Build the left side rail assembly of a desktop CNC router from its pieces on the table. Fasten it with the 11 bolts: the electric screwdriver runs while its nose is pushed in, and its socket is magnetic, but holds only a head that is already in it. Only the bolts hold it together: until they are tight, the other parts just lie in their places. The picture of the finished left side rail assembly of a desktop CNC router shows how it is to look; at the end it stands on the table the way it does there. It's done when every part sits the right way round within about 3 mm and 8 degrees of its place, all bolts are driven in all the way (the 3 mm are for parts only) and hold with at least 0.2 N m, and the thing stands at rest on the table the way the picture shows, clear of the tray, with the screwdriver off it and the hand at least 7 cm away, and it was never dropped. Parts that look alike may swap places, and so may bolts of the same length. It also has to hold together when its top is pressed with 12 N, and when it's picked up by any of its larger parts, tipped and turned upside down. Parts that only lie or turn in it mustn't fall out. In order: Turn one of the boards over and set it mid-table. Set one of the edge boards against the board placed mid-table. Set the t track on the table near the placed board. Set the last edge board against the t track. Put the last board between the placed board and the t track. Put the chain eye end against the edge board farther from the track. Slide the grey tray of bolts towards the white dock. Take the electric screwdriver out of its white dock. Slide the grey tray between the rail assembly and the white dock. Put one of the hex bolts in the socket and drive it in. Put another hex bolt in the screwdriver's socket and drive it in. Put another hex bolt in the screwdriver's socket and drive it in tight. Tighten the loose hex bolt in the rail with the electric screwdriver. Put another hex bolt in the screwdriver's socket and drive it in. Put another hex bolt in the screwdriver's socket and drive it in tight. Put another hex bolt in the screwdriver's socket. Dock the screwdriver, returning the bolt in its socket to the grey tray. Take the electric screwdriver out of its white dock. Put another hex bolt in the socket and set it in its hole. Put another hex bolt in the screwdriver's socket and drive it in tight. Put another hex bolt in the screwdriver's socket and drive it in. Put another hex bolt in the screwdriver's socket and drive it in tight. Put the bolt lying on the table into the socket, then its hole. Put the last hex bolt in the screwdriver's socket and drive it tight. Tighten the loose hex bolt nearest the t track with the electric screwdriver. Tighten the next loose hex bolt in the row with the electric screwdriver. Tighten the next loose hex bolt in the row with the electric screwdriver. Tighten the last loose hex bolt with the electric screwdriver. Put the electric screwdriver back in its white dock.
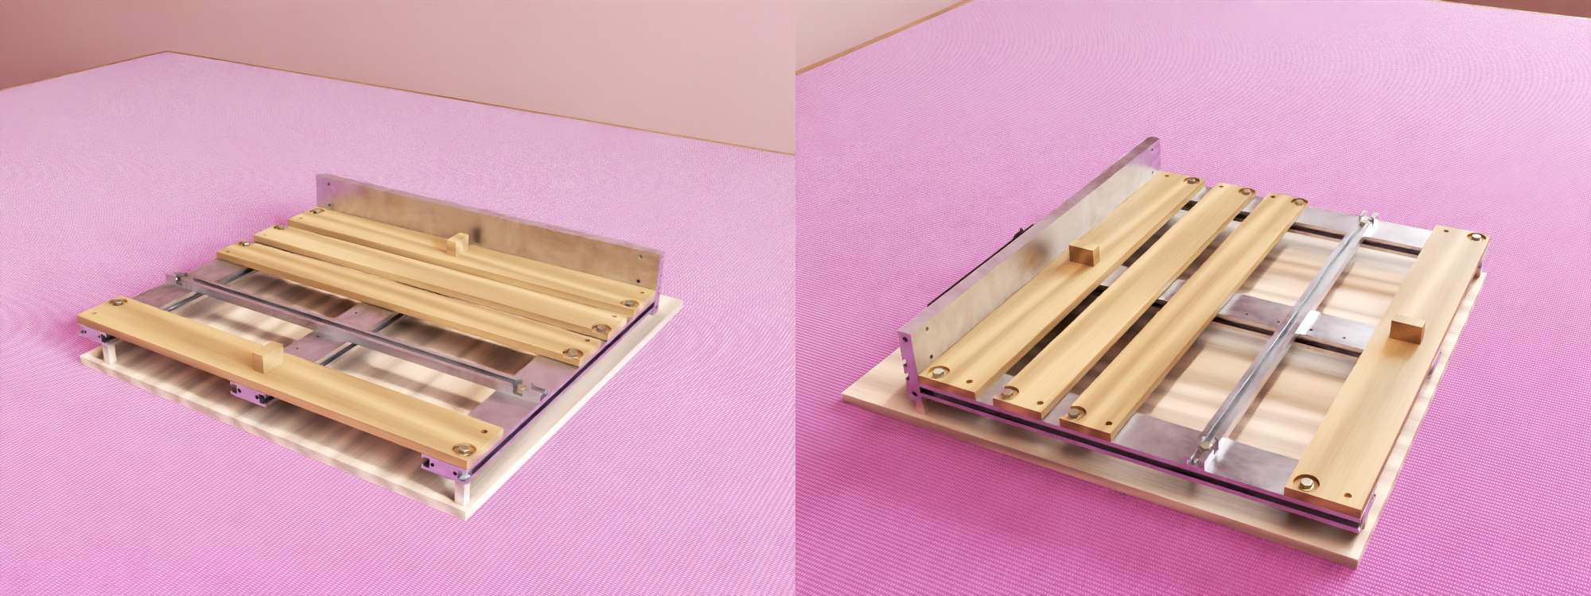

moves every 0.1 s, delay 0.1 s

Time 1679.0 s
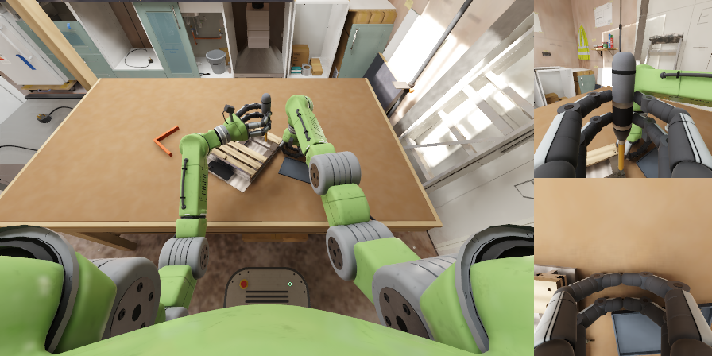C558 R527664386498600502590503456000t518492630i518506630m482507630r482493630e538590310 L496605379583499556556501417023t517519646i518480646m482480646r482519645e449621268 E500558

Li501544473m501544472r501459474
Li501544473m501544472r501459474
Li501544473m501544472r501459474
Li501544473m501544472r501459474
Li501544473m501544472r501459474
R500498499t500502499i500496498m500496498r500504498 Li501544473m501544472
R500494499t500504497i500492495m500493496r500507496 Li501544473m501544472
R500490499t500507496i500489493m500489494r500511494e501502500 Li501544473m501544472
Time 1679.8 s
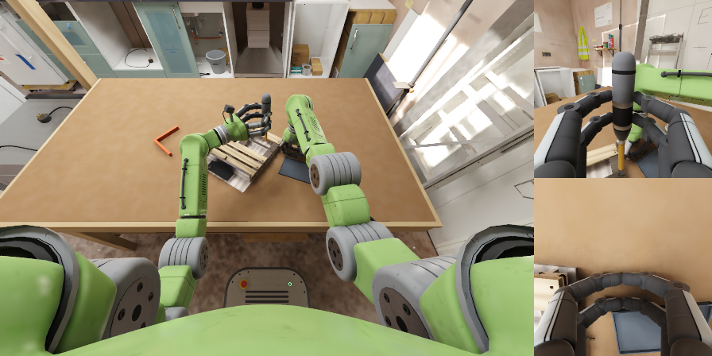C558 R527663386498600502590503456000t518492630i518506630m482507630r482493630e538589309 L496605379583499556556501417023t517519646i518480646m482480646r482519645e449621268 E500558

R500489499m500489493r500511493 Lt501470484i501544473m501544472
R501490499 Li501544473m501544472
Rm500489493r500511493 Li501544473m501544472
R500498498e500503501 Li501544473m501544472
Li501544473m501544472e500496500
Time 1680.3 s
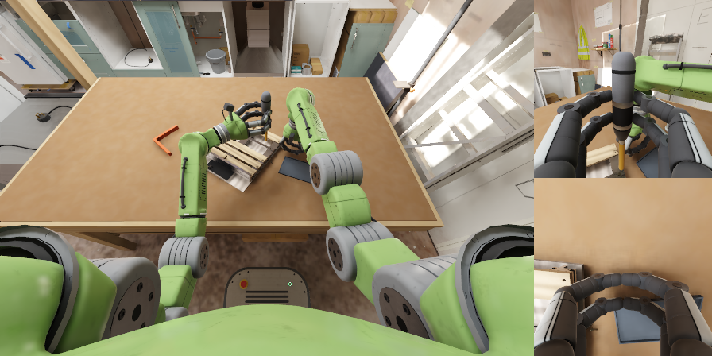C558 R527658386498600502590503456000t518493629i518504629m482507630r482493630e539588309 L496604379583499556556501417023t518519646i518480646m482480646r482519645e449621268 E500558

Li501544473m501544472
Li501544473m501544472
Li501544473m501544472
Li501544473m501544472
Li501544473m501544472
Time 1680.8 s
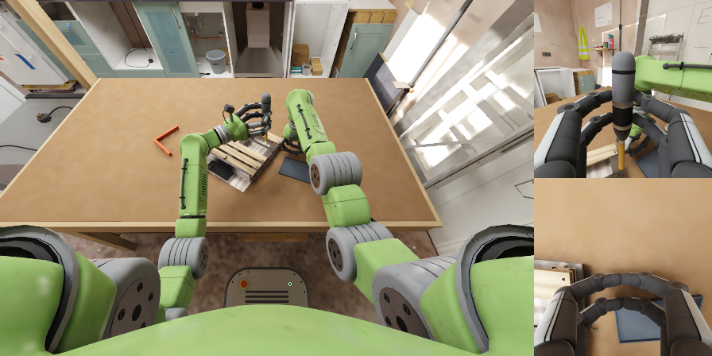C558 R527659386498600502590503456000t518493629i518504629m482507630r482493630e538589309 L496605379583499556556501417023t518519646i518480646m482480646r482519645e449621268 E500558

Li501544473m501544472
Li501544473m501544472
Li501544473m501544472
Li501544473m501544472
Li501544473m501544472
Li501544473m501544472
Li501544473m501544472
Li501544473m501544472
R500496499500498501500e501504501 Li501544473m501544472
R500494499500496502500 Li501544473m501544472
R499493499501489504500e504509499 Li501544473m501544472
R498491499502480507500 Li501544473m501544472e500496501
R496493498504470509500e508510496 Li501544473m501544472
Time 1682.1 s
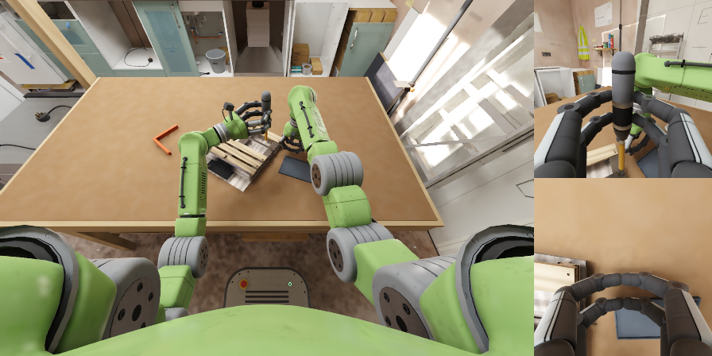C558 R527655386495600502593506464000t518493629i518504629m482507630r482493630e539589308 L496603379583499556556501417023t518519646i518480646m482480646r482519645e449620269 E500558

R495493498506463511500 Li501544473m501544472e500495500
R494497497508460512500 Li501544473m501544472
R495492500511460513500e512512497 Li501544473m501544472
R495494498513460512500 Li501544473m501544472e500501501
R496491498516461512500 Li501544473m501544472
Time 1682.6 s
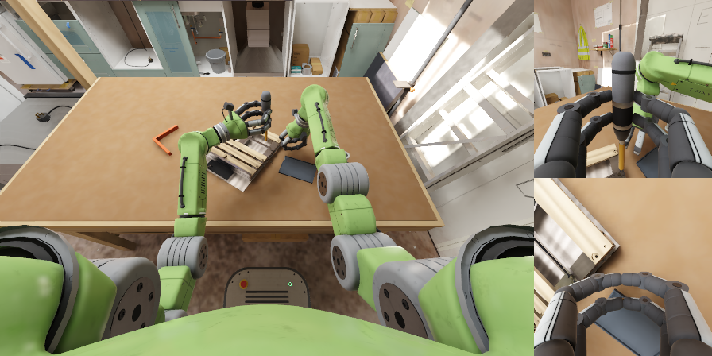C558 R524651386473596504592525531000t518493629i518504629m482506630r482493630e544594306 L496603379583499556556501417023t518519646i518480646m482480646r482519645e449619269 E500558

R496489498519462511500 Li501544473m501544472
R497491496521463510500 Li501544473m501544472
R497489497524464509500 Li501544473m501544472
R497488498526465509500 Li501544473m501544472
R498487498528466508500 Li501544473m501544472
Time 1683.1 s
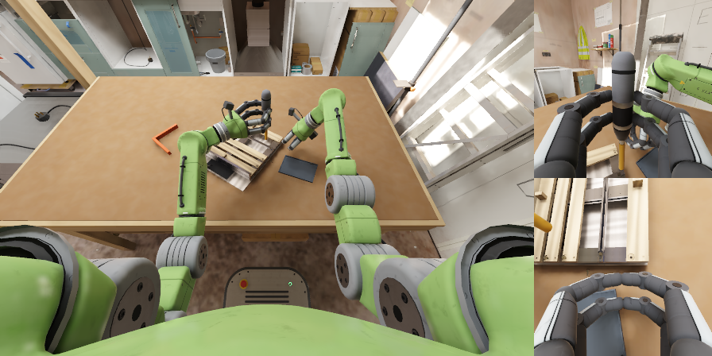C558 R522646386451586511543513589000t518493629i518504629m482506630r482493630e550602301 L496602379583499556556501417023t518519646i518480646m482480646r482519645e449618268 E500558

R499487498530468506500 Li501544473m501544472
R500488497533470505500 Li501544473m501544472
R501488497535471505500 Li501544473m501544472
R502487496536473504500 Li501544473m501544472
R503487496538475502500 Li501544473m501544472
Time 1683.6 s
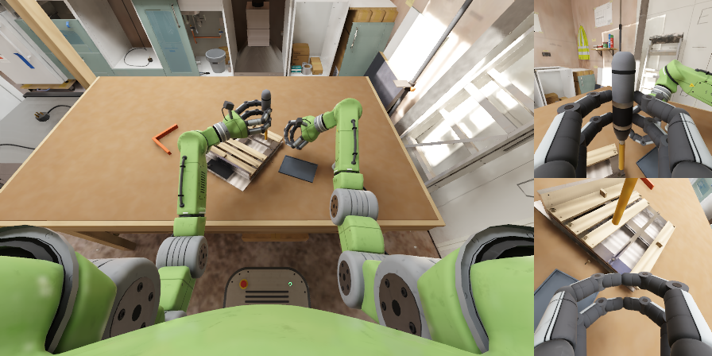C558 R521639386432570522487459590000t518493629i518504629m482506630r482493630e554610295 L496602379583499556556501417023t518519646i518480646m482480646r482519645e449618268 E500558

R504486496539477501500 L504496498i501544473m501544472
R505486495540479500500 L509491498500499500500i501544473m501544472
R506486494542481499500 L517483496500498500500i501544473m501544472
R507487492542484498500 L523477494501497500500i501544473m501544472
R506490494529490499500 L518482494i501544473m501544472
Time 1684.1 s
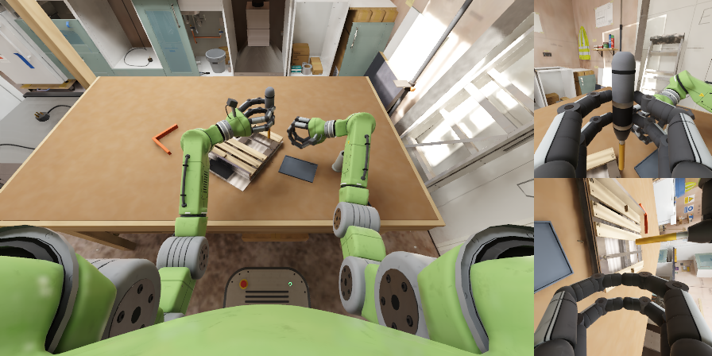C558 R523631385420548536460413528000t518493629i518504629m482506630r482493630e558619289 L500599378582499557557501418023t518519646i518480646m482480646r482519645e450617268 E500558

R502496497512496500500 L507492496i501544473m501544472
Li501544473m501544472
R499500499 Li501544473m501544472
Li501544473m501544472
Li501544473m501544472
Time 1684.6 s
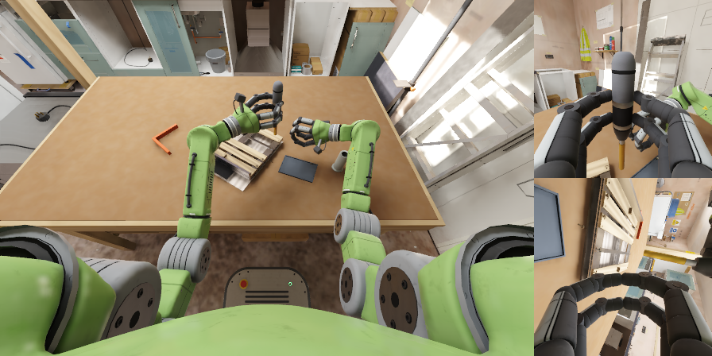C558 R524628384417539540458409501000t518493629i518504629m482506630r482493630e559622286 L505595377581499558558501419023t518519646i518480646m482480646r482519645e451616267 E500558

Li501544473m501544472
R502495498512497499500 L510490497500499500500i501544473m501544472
R506490496530493497500 L526477494500498500500i501544473m501544472
R510487492542491495500 L537468491501497500500i501544473m501544472
R512487489546493494500 L539465490501497500500i501544473m501544472
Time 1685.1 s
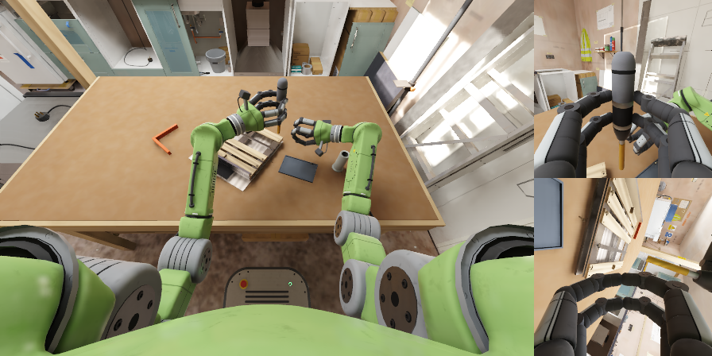C558 R525626384416532543456412480000t518493629i518504629m482506630r482493630e559624284 L510590376581499559559501419023t518519646i518480646m482480646r482519645e452615267 E500558

R512486488547495493500 L537466490501497500500i501544473m501544472
R512486488547497493500 L536468489501496500500i501544473m501544472e514491505
R512487488545500493500e500511485 L532473491500496499500i501544473m501544472
R512488487541502493500 L526478493i501544473m501544472e512495507
R509489488533502494500e499503489 L517484495501499500500i501544473m501544472
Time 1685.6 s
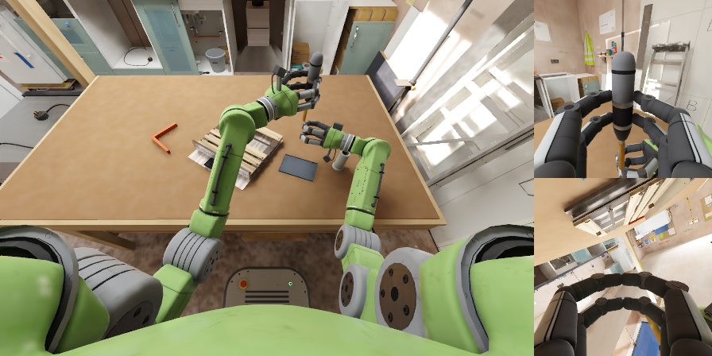C558 R532616378414502552451465420000t518493629i518504629m482506630r482493630e560630276 L529573372576498564564501424023t518519646i518480646m482480646r482519645e459608268 E500558

R506494492522502495500 L508497497i501544473m501544472e506506505
R503494496513501497500e500498497 L502496498i501544473m501544472
Li501544473m501544472e501506502
Re500495500 L499496498i501544473m501544472
Li501544473m501544472e501504501
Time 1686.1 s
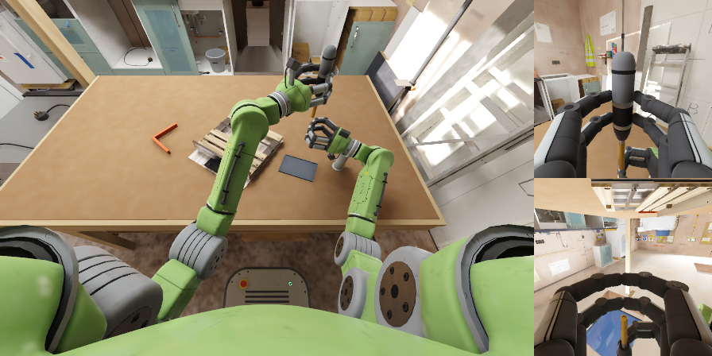C558 R535612374415490552447500415000t518493629i518504629m482506630r482493630e560632272 L534569371576498565565502424023t518519646i518480646m482480646r482519645e461607270 E500558

Re500497500 Li501544473m501544472
Li501544473m501544472
Li501544473m501544472
Li501544473m501544472
Li501544473m501544472
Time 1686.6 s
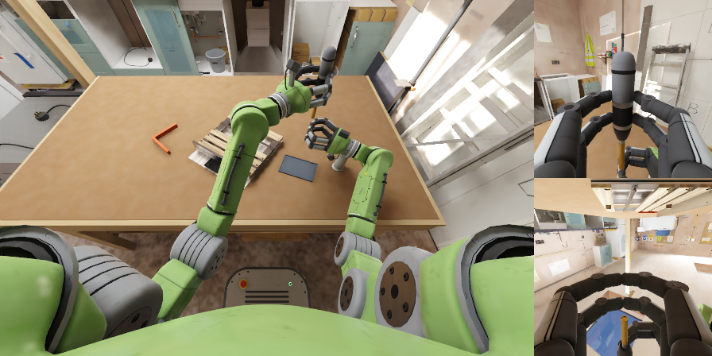C558 R535613374415490552447500415000t518493629i518504629m482506630r482493630e560632272 L534570371576498565565502424023t518519646i518480646m482480646r482519645e461608270 E500558

Li501544473m501544472
Li501544473m501544472
Li501544473m501544472
Li501544473m501544472
Li501544473m501544472
Li501544473m501544472r501458475
Li501544473m501544472r501458475
Li501544473m501544472r501458474
Li501544473m501544472r501458474
Li501544473m501544472r501458474
Li501544473m501544472r501459474
Li501544473m501544472r501459474
Li501544473m501544472r501458474
Li501544473m501544472r501458475
Li501544473m501544472r501458475
Li501544473m501544472r501458474
Li501544473m501544472r501458474
Li501544473m501544472r501458474
Li501544473m501544472r501459474
Li501544473m501544472r501459474
L499501499i501544473m501544472r501458475
L499504500i501544473m501544472r501458475
L500506501i501544473m501544472r501458474
L500507500i501544473m501544472r501458474
L500507499i501544473m501544472r501458474
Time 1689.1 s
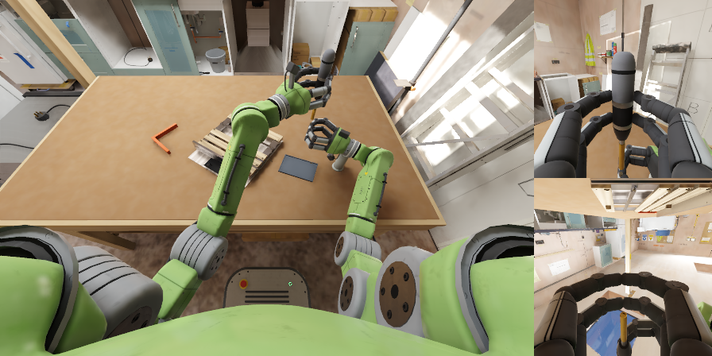C558 R535612374415490552447500415000t518493629i518504629m482506630r482493630e560632272 L535572372576498565565502424023t518519646i518480646m482480646r482519645e461609270 E500558

L500505499i501544473m501544472r501459474
L499505499i501544473m501544472r501459475
L499506499i501544473m501544472r501458475
L499507499i501544473m501544472r501458474
L499506499i501544473m501544472r501458474
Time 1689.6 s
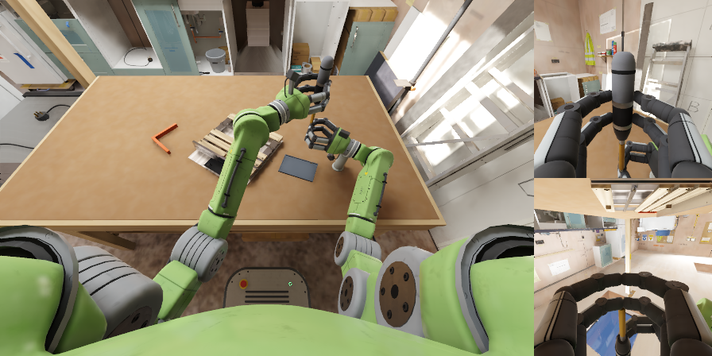C558 R535612374415490552447500415000t518493629i518504629m482506630r482493630e560632272 L535576372576498565565502424023t518519646i518480646m482480646r482519645e461611269 E500558

L499507499i501544473m501544472r501459474
L499505499i501544473m501544472r501459475
Li501544473m501544472r501459475
L498503499i501544473m501544472r501458474
Li501544473m501544472r501458474
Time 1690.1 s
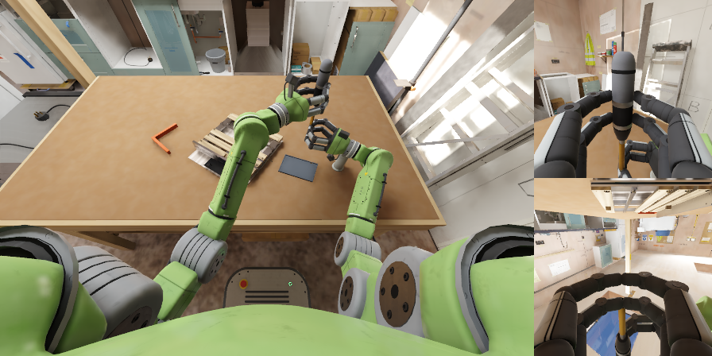C558 R535613374415490552447499415000t518493629i518504629m482506630r482493630e560632272 L535578372576497565565502424023t519519646i518480646m482480646r482519645e460611269 E500558

L498503499i501544473m501544472r501458474
Li501544473m501544472r501458475
L500503498i501544473m501544472r501458475
Li501544473m501544472r501458474
L501503499i501544473m501544472r501458474
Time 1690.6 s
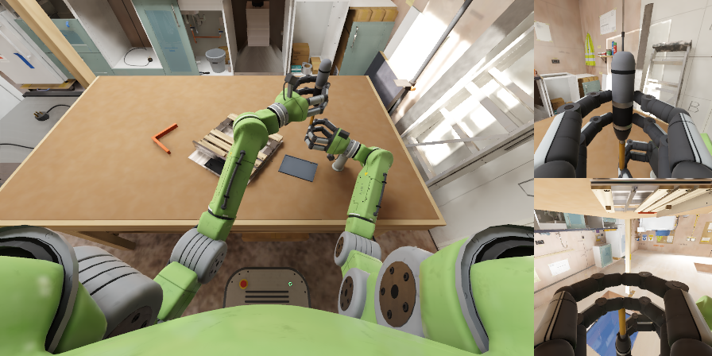C558 R535613374415490552447500415000t518493629i518504629m482506630r482493630e560632272 L534577372576497565565502424023t519519646i518480646m482480646r482519645e460611269 E500558

Lt499470485i501544473m501544473r501458475
L500504500i501544473m501544473r501458475
L499503500i501544473m501544472r501458474
Li501544473m501544472r501458474
L498500499i501544473m501544472r501458474
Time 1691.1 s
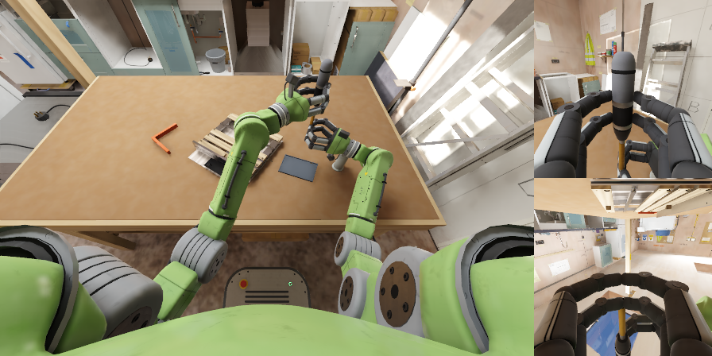C558 R535613374415490552447500415000t518493629i518504629m482506630r482493630e560632272 L535577372576497565565502424023t518519646i518480646m482480646r482519645e460611269 E500558

L499498499i501544473m501544472r501458474
L499498499i501544473m501544472r501458474
Li501544473m501544472r501458474
Li501544473m501544472r501458474
Li501544473m501544472r501459474
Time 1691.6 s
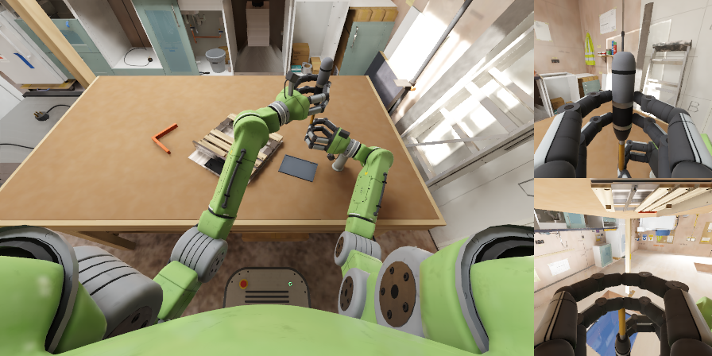C558 R535613374415490552447500415000t518493629i518504629m482506630r482493630e560632272 L535577372576498565565502424023t518519646i518480646m482480646r482519645e461611269 E500558

Li501544473m501544472r501459474
Li501544473m501544472r501459474
Li501544473m501544472
Rt500505497i500492495m500491495r500509495 Li501544473m501544472
Rt500504498i500494496m500493496r500507496 Li501544473m501544472
R499499498t500503499i500495497m500494497r500506497 Li501544473m501544472
R499501498t500502499m500495497r500505497 Li501544473m501544472r501459475
R499504498i500496498 Li501544473m501544472r501459475
R499508498i500497498m500496498r500504498 Li501544473m501544472
R499512499t500502499 Lt501470484i501544473m501544472
R500513499i500497498 Li501544473m501544472
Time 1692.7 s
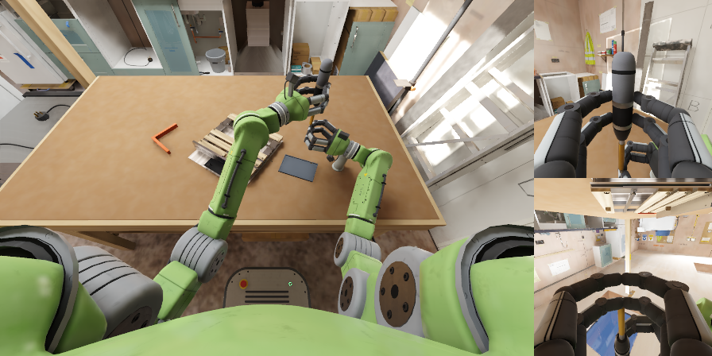C558 R535615374415490552447500415000t518493630i518505630m482506630r482493630e559633272 L535577372576498565565502424023t518519646i518480646m482480646r482519645e461611269 E500558

R500511499m500497498 Li501544473m501544472
Rr500503498 Li501544473m501544472
Rt500501499 Li501544473m501544472
R499499498i500497498 Li501544473m501544472
Li501544473m501544472
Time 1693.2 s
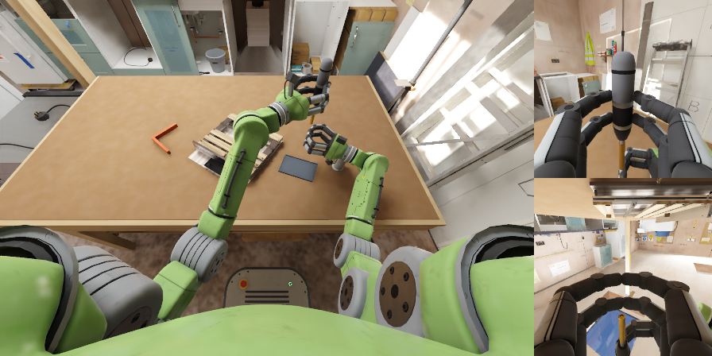C558 R535619374415490552447500415000t518493630i518505630m482507630r482493630e559633271 L535577372576498565565502424023t518519646i518480646m482480646r482519645e461611269 E500558

Li501544473m501544472
Li501544473m501544472
Li501544473m501544472
Li501544473m501544472
Li501544473m501544472
Li501544473m501544472
Li501544473m501544472
Li501544473m501544472
Li501544473m501544472
Li501544473m501544472
Li501544473m501544472
Li501544473m501544472
Li501544473m501544472
Li501544473m501544472
Li501544473m501544472r501458474
Li501544473m501544472r501458474
Li501544473m501544472
Li501544473m501544472
Li501544473m501544472
Li501544473m501544472r501458474
Li501544473m501544472r501458474
L499496499500505500500i501544473m501544472r501458474
L499493500500511500500i501544473m501544472r501458474
L499490502500518500500i501544473m501544472r501458474
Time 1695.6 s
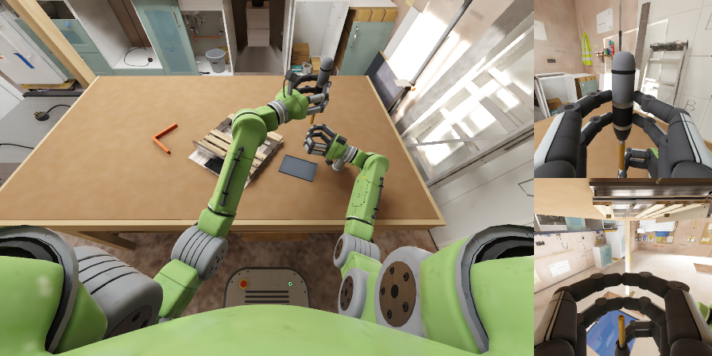C558 R535619374415490552447500415000t518492630i518505630m482507630r482493630e559633271 L535576372579498561561502421023t518519646i518480646m482480646r482519645e460611270 E500558

L499487502500524499500i501544473m501544472r501458474
L498486501500523499500i501544473m501544472r501458474
L497488500500517500500i501544473m501544472r501458474
L498492498500510500500i501544473m501544472r501458474
Li501544473m501544472r501458474
